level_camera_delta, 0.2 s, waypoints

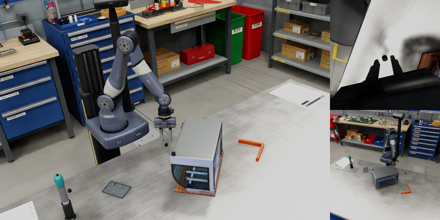R -85 1051 1514, -3 97 -26, 99 0 -11, 33. Base. Camera 1088, -4 50 87, 100 9 0

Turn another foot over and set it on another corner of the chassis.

R499512501500500500498 B500500500
